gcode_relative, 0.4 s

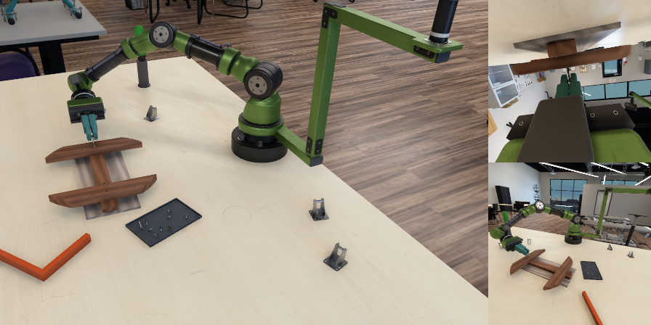R 447 -159 72, 9 94 -32, -100 9 -1, 6. Camera 602 977 674, -42 -74 -54, -88 47 3

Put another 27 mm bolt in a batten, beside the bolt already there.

G91 G1 X-0.9 Y-5.9 Z-2.0 A10.9 B-1.3 C-0.1 S0.0
